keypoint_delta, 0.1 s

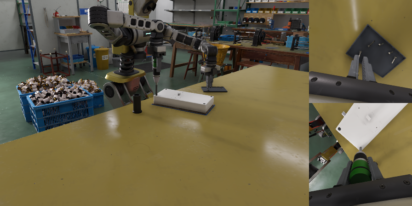R 11 295 1258, 1 100 0, 46 0 -89, 36. L 339 451 1477, 1 100 1, 91 -1 42, 10. Base. Camera 490, 0 36 93, 100 0 0

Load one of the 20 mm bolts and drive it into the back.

R499502500505500491495500509 L500500500504500502496500498 B500500500
